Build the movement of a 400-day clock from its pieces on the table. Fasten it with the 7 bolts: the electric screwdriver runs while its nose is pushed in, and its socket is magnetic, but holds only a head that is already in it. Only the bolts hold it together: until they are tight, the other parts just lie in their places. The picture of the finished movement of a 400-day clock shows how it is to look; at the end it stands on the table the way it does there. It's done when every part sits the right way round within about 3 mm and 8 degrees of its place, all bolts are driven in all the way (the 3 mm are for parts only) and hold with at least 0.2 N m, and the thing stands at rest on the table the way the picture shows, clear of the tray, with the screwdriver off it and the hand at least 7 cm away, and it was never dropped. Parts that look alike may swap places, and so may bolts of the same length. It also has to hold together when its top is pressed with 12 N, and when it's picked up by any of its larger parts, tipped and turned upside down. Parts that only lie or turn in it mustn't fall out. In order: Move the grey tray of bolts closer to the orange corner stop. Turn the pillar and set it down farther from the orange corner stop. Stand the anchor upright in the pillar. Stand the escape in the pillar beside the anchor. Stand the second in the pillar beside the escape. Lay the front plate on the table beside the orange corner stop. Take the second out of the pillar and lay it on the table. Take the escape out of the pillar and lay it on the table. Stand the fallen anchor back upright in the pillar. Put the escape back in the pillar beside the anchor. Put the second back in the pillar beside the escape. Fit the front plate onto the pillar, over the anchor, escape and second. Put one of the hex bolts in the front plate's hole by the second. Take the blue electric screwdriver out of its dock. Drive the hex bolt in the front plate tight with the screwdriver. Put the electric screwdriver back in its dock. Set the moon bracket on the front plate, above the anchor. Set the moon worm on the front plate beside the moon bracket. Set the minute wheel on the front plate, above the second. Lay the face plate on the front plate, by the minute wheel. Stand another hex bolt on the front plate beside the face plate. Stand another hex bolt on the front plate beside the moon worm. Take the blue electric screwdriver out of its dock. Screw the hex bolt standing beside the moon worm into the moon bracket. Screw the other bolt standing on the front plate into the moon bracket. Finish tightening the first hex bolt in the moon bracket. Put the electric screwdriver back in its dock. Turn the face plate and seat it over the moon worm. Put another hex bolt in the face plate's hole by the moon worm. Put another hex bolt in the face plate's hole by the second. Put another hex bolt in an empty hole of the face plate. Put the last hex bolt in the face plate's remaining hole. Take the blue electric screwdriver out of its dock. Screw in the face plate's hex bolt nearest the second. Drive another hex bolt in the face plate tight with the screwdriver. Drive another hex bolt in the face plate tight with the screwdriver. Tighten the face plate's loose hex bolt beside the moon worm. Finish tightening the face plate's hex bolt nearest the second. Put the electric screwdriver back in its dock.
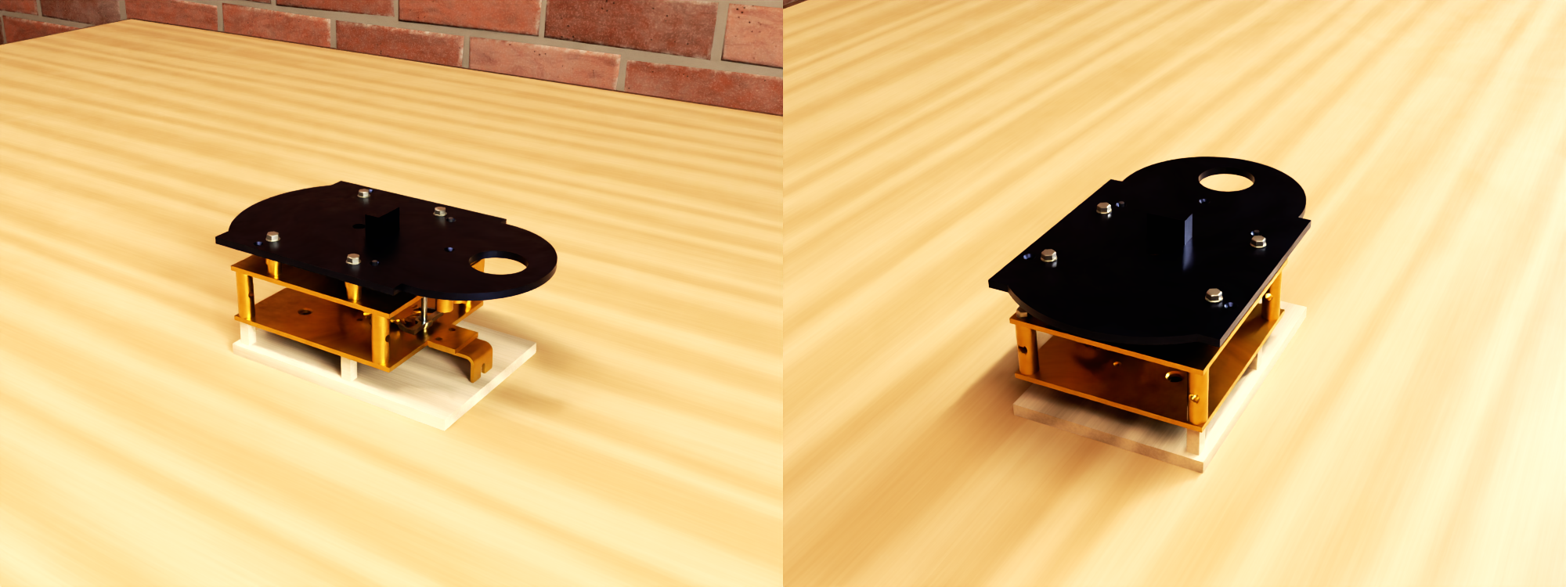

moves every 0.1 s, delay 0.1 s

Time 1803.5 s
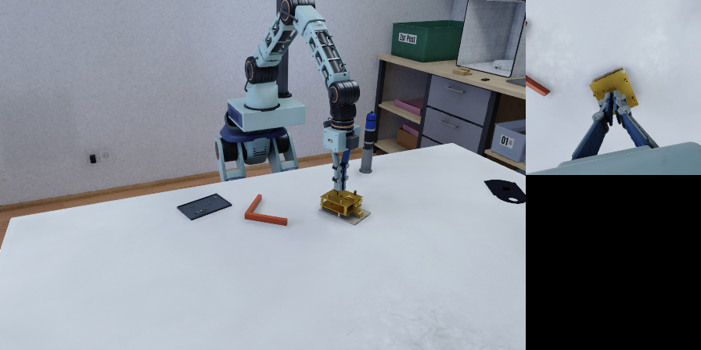C525 R562640536504600500580497560004e530522602

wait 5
R500501500
R500504500
R500505500
R500504500
hold
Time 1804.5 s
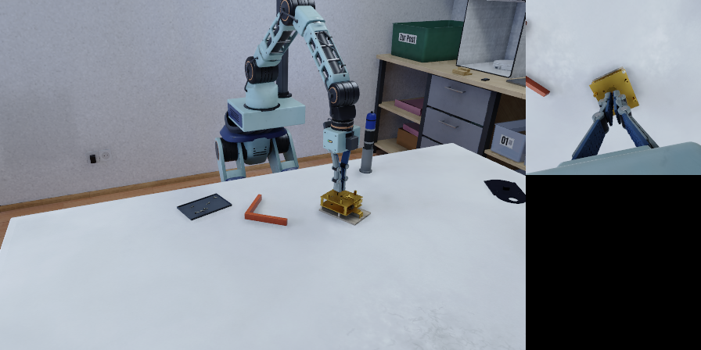C525 R561641536504600500580497560004e530522602

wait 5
R500502500
R500500500
R500498500
hold
hold
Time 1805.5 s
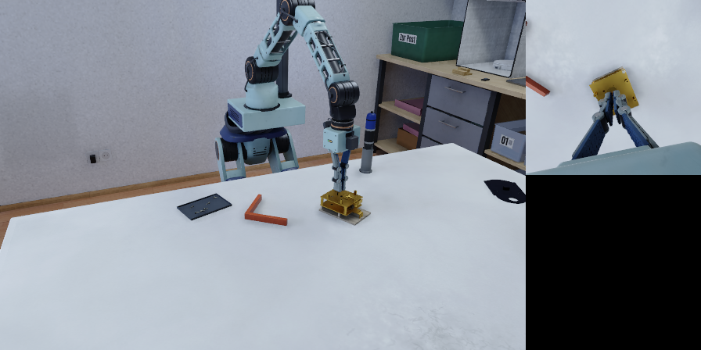C525 R561640536504600500580497560004e530522602

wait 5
R500500500500500501500
R501500499501500502500
hold
hold
hold
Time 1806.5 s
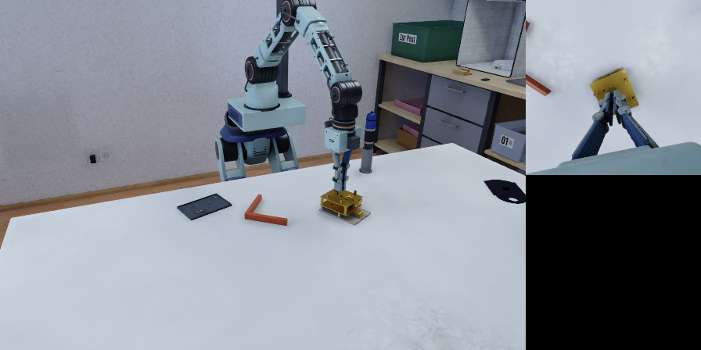C525 R562640536502600501580497560004e531523602

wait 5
R500503500
R500504500
R500503500
hold
hold
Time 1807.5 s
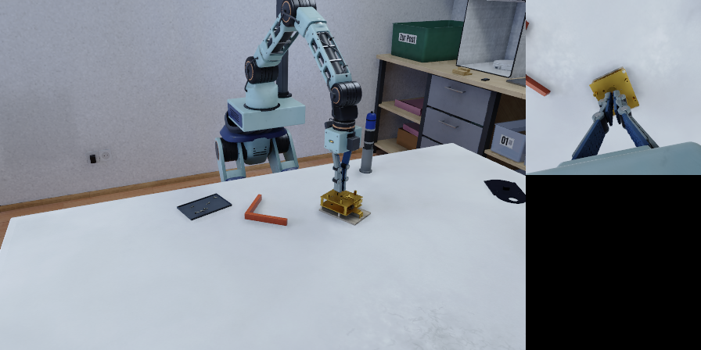C525 R562641536502600501580497560004e531523602

hold
hold
hold
R500502500
R500500500
R500498500
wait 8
R500500501499500499500
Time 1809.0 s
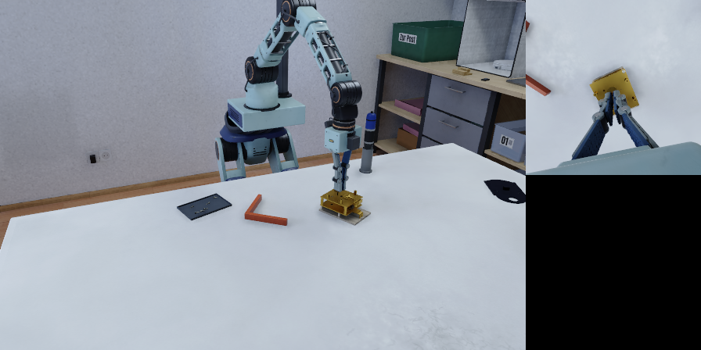C525 R562640536502600501580497560004e531523602

R499500502499500498500
hold
R500500500
hold
hold
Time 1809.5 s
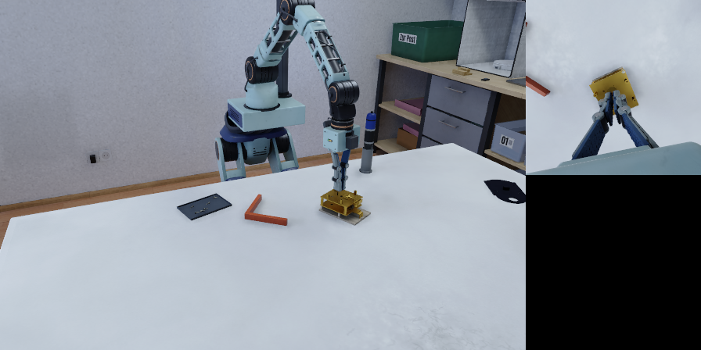C525 R562640536504600500580497560004e530522602

hold
hold
R500501500
R500503500
R500504500
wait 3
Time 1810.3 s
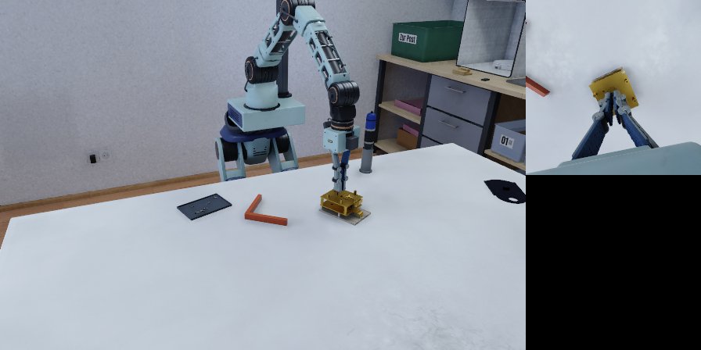C525 R562641536504600500580497560004e530522602

hold
hold
hold
R500502500
R500500500
R500498500
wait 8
R501500499501500500500
hold
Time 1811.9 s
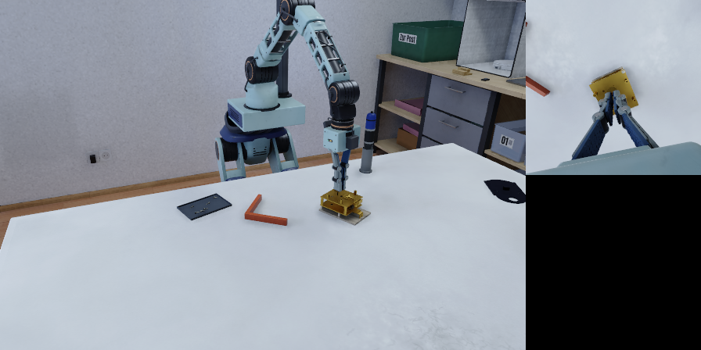C525 R562640536504600500580497560004e530522602

hold
hold
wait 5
R500502500
R500504500
hold
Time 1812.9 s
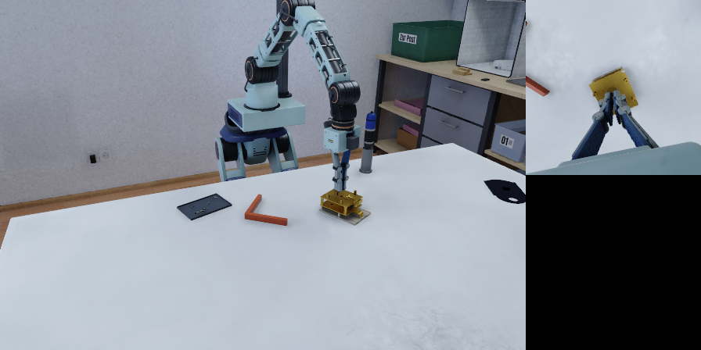C525 R562640536504600501580496560004e530523602

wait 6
R500500500
R500498500
hold
hold
hold
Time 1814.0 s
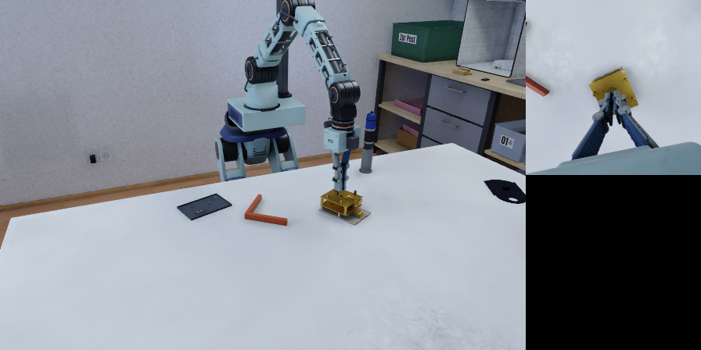C525 R562640536504600501580496560004e530523602

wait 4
R500500500500500501500
R499500500499500502500
hold
hold
hold
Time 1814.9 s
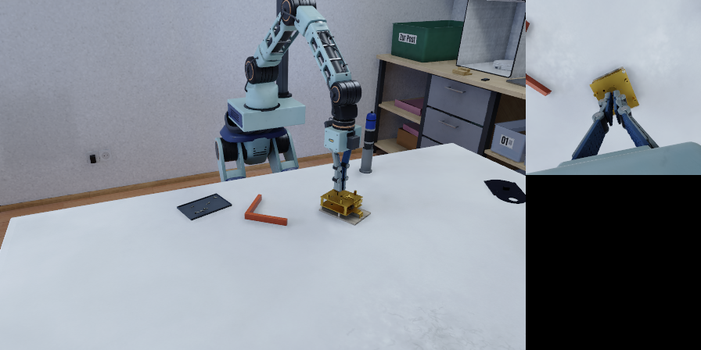C525 R562640536502600500580498560004e531523602

hold
hold
hold
hold
hold
R500503500
R500504500
R500503500
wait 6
R500500500
R500499500
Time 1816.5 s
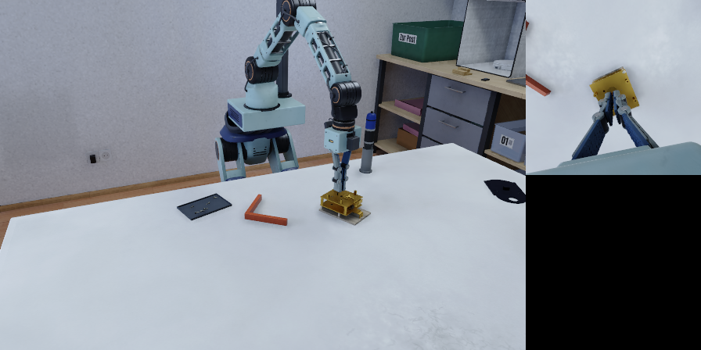C525 R562641536502600500580498560004e531523602

R500498500
hold
hold
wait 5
R500500501500500499500
R499500501500500498500
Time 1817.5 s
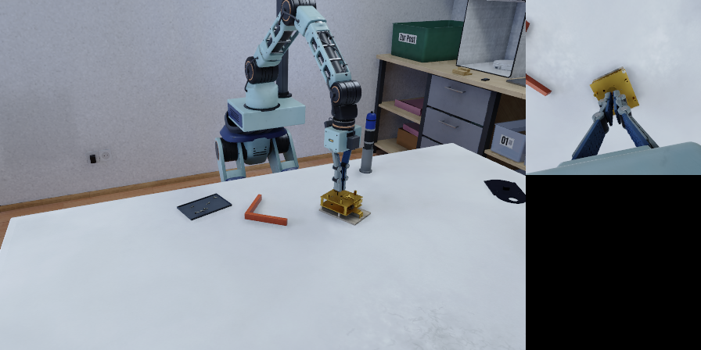C525 R562640536502600500580498560004e531523602

hold
hold
R501500500
hold
hold
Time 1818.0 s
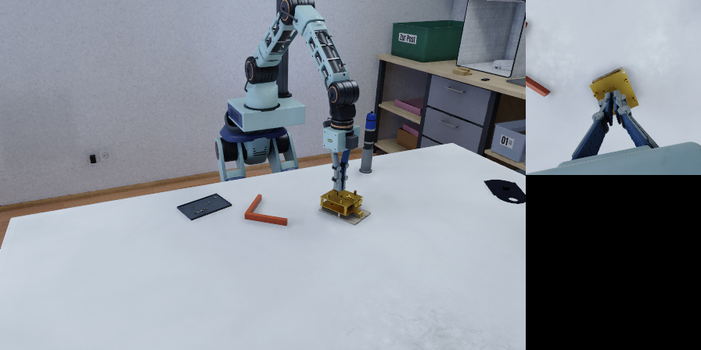C525 R562640536504600500580497560004e530522602

hold
hold
R500503500
R500504500
R500503500
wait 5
R500502500
R500500500
R500498500
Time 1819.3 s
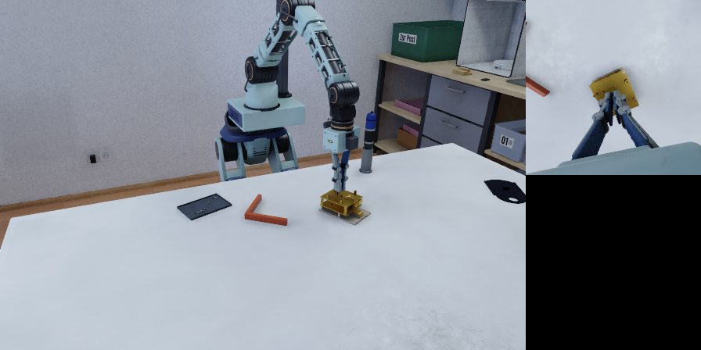C525 R562641536504600500580497560004e530522602

hold
hold
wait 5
R500500500500500501500
R502500500501500502500
hold
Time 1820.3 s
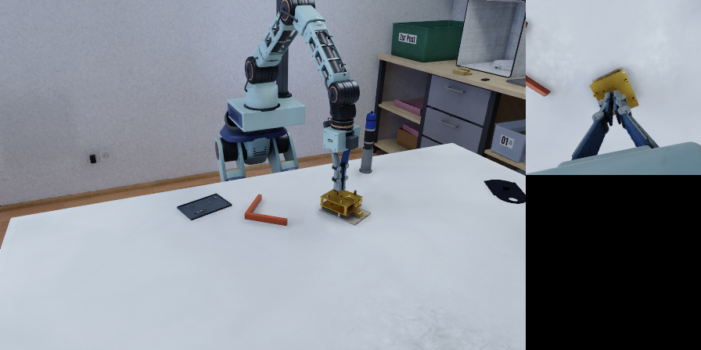C525 R561640536504600500580497560004e530522602

hold
hold
hold
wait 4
R500502500
R500504500
